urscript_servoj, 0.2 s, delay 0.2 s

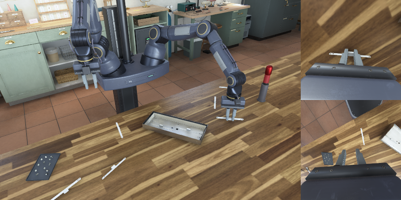R joints -57 17 -84 117 -2 53 -4, 342 -338 273, 0 0 -100, 34 94 0, 31. L joints 14 73 5 51 -28 52 -38, 644 279 21, 5 -4 -100, -66 -76 0, 17. Torso joints 563. Base. Camera 1276 -508 742, -76 38 -53, 48 87 -6
servoj([-0.9916, 0.2934, -1.4597, 2.0346, -0.0311, 0.9196, -0.0771]) # right
rq_move(184) # right
servoj([0.2460, 1.2685, 0.0949, 0.8935, -0.4888, 0.9151, -0.6572]) # left
rq_move(215) # left
set_torso([0.563])
set_base([0.000, 0.000, 0.0000])

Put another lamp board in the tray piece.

servoj([0.5432, 1.1621, 0.3506, 1.1915, -0.3966, 0.5085, -0.9091]) # left
rq_move(223) # left
set_base([0.000, 0.000, -0.0001])
